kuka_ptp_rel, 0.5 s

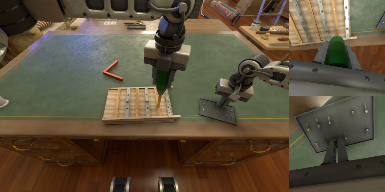R joints 71 65 -86 97 -100 78 -123, 433 -344 16, 0 0 -100, 40 92 0, 6. L joints 105 4 -97 86 -74 85 63, 402 -59 184, 0 0 -100, -31 -95 0, 38. Torso joints 344. Base. Head 0 50. Camera 117 0 453, 64 0 -77, 0 -100 0

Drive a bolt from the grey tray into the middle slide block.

R: PTP_REL {A1 -0.12, A2 0.10, A3 0.01, A4 0.01, A5 -0.01, A6 -0.12, A7 -0.10}
R: GRIP(21.0)
L: PTP_REL {A1 -0.02, A2 -0.02, A3 -0.02, A4 -0.07, A5 -0.02, A6 -0.01, A7 -0.05}
L: GRIP(0.0)
